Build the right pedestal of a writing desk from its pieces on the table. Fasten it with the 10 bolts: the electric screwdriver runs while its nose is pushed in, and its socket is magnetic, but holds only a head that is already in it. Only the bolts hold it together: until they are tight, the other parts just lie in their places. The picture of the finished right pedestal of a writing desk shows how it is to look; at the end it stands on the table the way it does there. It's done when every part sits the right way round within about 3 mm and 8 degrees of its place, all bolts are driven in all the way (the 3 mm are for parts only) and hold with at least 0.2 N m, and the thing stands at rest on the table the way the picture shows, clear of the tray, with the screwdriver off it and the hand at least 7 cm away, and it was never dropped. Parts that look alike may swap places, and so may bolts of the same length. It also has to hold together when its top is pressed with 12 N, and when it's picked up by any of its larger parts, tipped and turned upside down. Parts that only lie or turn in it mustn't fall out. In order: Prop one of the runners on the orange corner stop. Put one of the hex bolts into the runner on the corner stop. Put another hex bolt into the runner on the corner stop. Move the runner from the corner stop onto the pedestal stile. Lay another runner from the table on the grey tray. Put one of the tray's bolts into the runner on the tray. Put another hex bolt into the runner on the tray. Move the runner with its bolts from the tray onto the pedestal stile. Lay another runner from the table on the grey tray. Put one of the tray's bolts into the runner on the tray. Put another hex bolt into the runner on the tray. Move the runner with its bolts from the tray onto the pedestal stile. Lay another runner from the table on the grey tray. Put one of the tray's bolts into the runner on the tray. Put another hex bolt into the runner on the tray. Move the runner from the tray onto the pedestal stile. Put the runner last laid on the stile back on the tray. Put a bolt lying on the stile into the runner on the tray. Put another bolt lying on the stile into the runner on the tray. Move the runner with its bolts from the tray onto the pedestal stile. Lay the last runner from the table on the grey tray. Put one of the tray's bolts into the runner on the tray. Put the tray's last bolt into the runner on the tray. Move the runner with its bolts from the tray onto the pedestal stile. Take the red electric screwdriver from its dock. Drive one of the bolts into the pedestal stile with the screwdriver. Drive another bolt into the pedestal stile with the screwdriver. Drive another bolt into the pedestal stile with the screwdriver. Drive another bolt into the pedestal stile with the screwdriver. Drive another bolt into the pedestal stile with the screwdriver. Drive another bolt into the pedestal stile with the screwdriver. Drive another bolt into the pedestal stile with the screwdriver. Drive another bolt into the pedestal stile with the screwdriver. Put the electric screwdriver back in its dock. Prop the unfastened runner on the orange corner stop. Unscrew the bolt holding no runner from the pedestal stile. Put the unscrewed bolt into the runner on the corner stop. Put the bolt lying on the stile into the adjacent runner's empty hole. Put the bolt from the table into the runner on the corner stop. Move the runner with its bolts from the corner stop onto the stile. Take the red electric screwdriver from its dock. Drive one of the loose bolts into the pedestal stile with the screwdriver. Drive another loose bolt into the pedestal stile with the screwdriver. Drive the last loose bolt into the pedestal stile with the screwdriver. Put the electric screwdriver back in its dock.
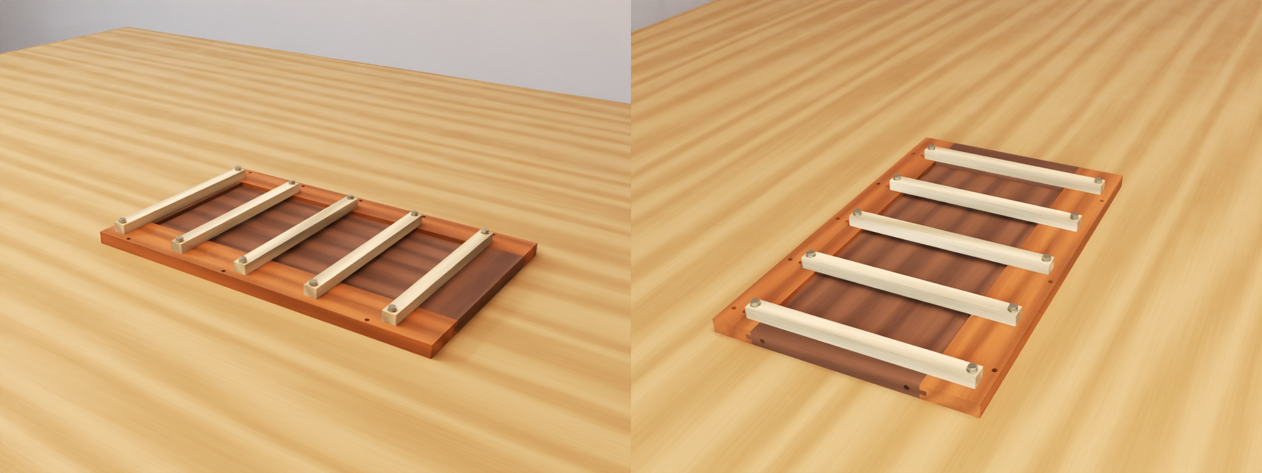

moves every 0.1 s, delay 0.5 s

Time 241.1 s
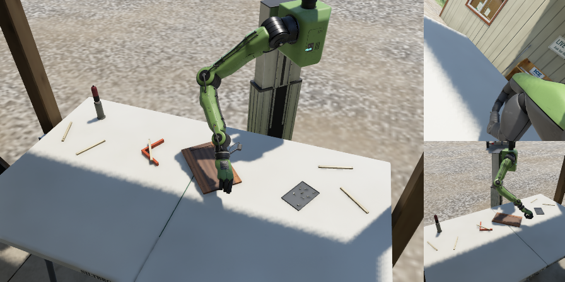C540 R516778498496595469510469405000t518539606i519552608m506543569r490541560e499700597

R498500501 B502500486
B502500485
R499500501500501500500 B502500484
R498500501 B502500483
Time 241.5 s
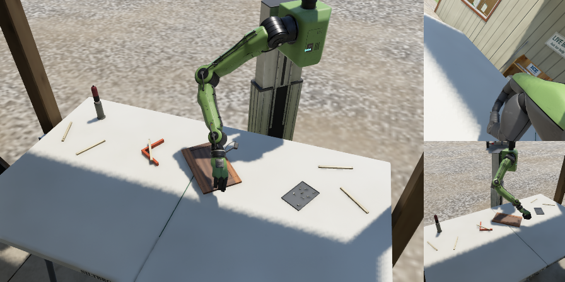C540 R510778501494595469506470405000t518539606i519552608m506544569r490541560e497699601

B502500483
R499500501500500500500 B502500482
R499500501 B502500482
R498500501 B502500481
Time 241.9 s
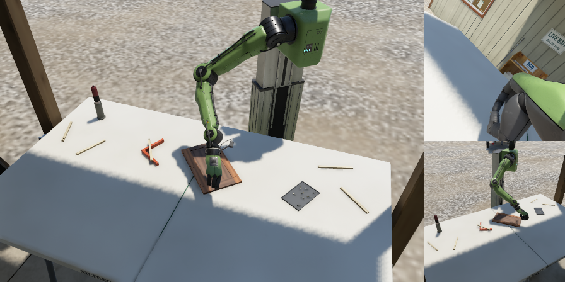C540 R504778505493595470502470405000t518539606i519552608m506543569r490541560e495699604

R498500501500501500500 B502500480
B502500479
R499500501 B502500479
R499500501500500500500 B502500479
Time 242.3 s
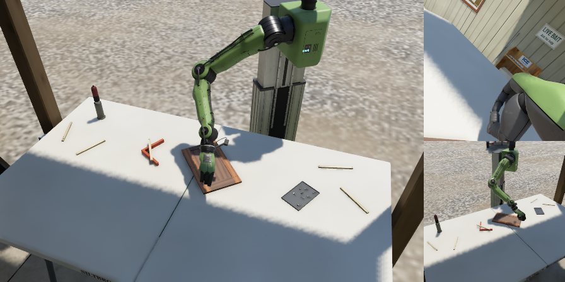C540 R496778510491595471496471405000t518539606i519552608m506543569r490541560e493699609

B503500478
B503500477
R499500500 B502500477
B502500477
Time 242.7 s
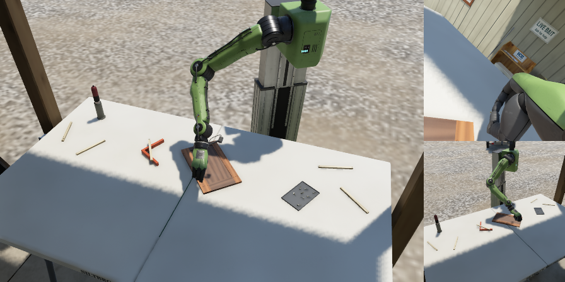C540 R488778516490595472490471405000t518539606i519552608m506543569r490541560e492698615

R499499501 B503500477
B503500476
R500500500500501500500 B503500476
R500500501 B503500475
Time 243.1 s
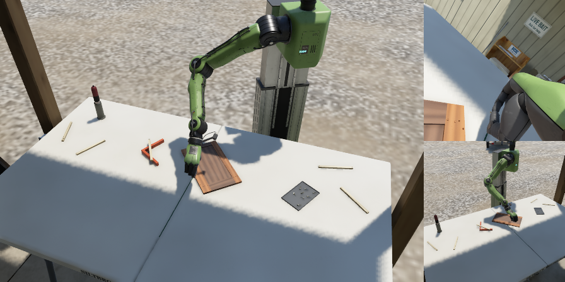C540 R479778523488595473483471406000t518539606i519552608m506543569r490541560e490698622

R500500501500500500500 B503500475
B502500475
B502500475
B503500475
